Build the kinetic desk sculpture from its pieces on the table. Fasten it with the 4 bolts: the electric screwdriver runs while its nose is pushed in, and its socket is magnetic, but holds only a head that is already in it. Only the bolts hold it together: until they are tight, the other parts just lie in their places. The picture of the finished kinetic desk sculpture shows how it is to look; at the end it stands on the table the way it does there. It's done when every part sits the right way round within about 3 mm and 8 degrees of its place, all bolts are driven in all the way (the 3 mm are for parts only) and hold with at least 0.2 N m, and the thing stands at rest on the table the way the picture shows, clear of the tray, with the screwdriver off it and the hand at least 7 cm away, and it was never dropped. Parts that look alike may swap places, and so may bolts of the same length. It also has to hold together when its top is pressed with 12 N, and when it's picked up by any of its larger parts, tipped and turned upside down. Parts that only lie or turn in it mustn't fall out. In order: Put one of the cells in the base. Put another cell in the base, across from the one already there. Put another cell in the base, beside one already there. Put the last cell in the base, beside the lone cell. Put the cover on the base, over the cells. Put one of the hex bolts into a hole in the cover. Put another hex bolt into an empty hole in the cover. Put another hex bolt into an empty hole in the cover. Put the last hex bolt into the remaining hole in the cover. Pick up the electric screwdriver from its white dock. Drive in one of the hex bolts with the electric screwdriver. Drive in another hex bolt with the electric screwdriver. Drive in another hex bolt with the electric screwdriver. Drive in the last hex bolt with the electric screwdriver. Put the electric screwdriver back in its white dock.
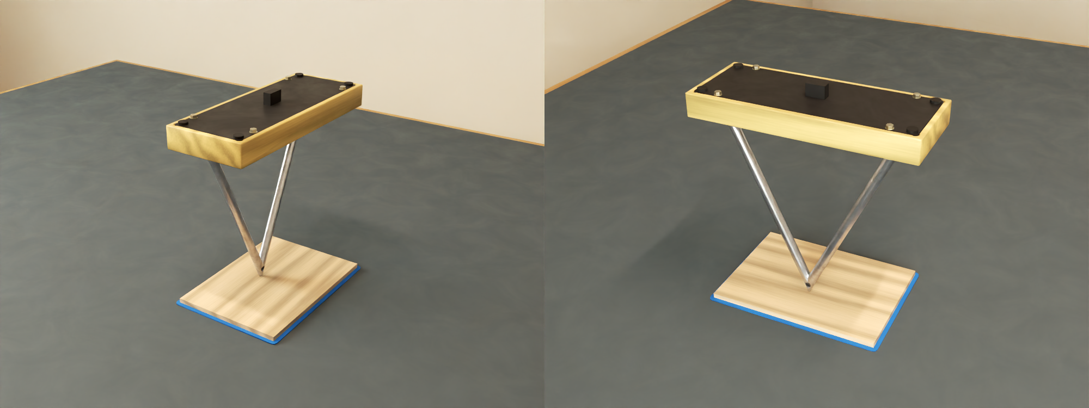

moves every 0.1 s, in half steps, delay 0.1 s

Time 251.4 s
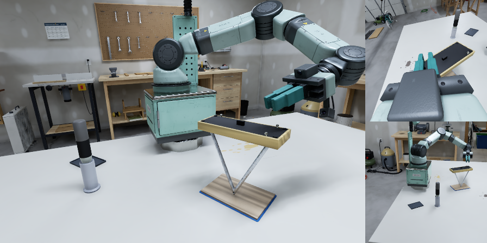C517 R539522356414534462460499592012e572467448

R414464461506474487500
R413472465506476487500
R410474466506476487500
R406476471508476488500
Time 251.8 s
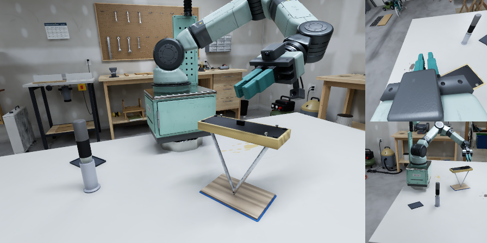C517 R520515348426544450444499583012e565452449

R404478479508478488500
R404482483508478488500
R405486488509478490500
R401486493509480490500
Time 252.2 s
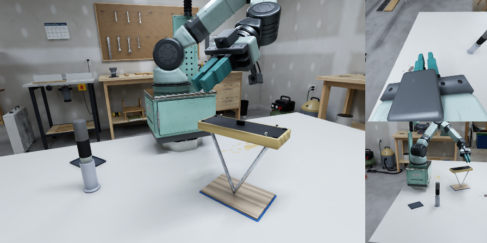C517 R501512345437552443432499574012e556439446

R401488499509480490500
R403490508509480490500
R403494512509480490500
R404496517511482491500
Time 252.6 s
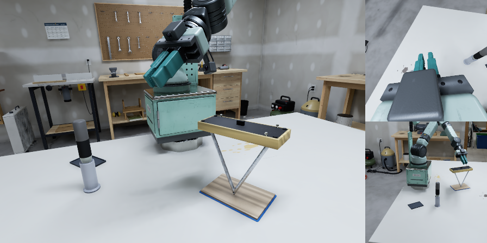C517 R479510346450561438422499562012e544429440

R402498522511482491500e425454467
R406498528511482491500
R407500534513482494500
R406504536513484494500
